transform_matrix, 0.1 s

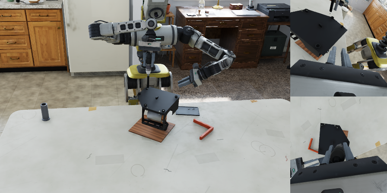R 426 -94 385, 32 -9 -94, -30 -96 0, 30. L 394 101 244, -28 -80 -54, -96 20 20, 17. Base. Camera 1886 -377 1037, -85 16 -49, 17 99 3
right matrix: 0.901 -0.296 0.317 0.426 -0.281 -0.955 -0.093 -0.094 0.330 -0.005 -0.944 0.385; gripper: 0.030
left matrix: 0.046 -0.959 -0.278 0.394 -0.569 0.204 -0.797 0.101 0.821 0.195 -0.537 0.244; gripper: 0.017
base: 0.000 0.000 0.000

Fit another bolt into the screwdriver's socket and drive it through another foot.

right matrix: 0.902 -0.297 0.312 0.410 -0.281 -0.955 -0.097 -0.123 0.327 0.000 -0.945 0.373; gripper: 0.000
left matrix: 0.085 -0.966 -0.244 0.363 -0.802 0.079 -0.592 0.134 0.591 0.246 -0.768 0.202
